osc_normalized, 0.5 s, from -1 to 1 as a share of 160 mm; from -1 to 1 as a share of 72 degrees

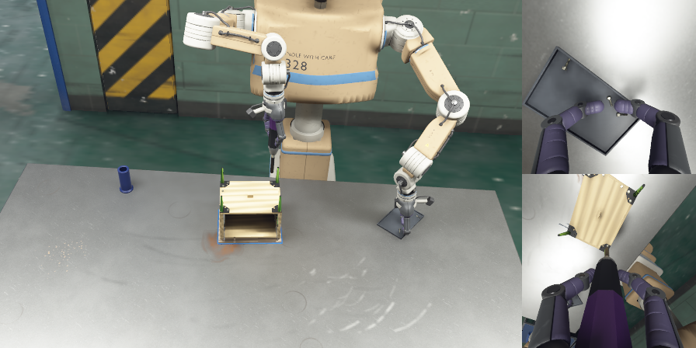R 328 -125 326, -4 4 -100, -87 -49 1, 26, tips 0 -26 146, 0 17 146. L 370 329 2, 0 14 -99, 100 0 0, 13, tips 0 15 130, 0 -14 131. Base. Camera 1726 -138 1416, -75 -1 -66, -4 100 3

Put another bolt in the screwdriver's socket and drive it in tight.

[0.000, 0.000, 0.000, 0.000, 0.000, 0.000, 0.83, 0.000, 0.000, 0.000, 0.000, 0.000, 0.000, 0.002, 0.003, -0.004, 0.000, 0.000, 0.000, 1.00, 0.000, -0.036, 0.000, 0.000, 0.049, 0.000, 0.000, 0.000, 0.000]
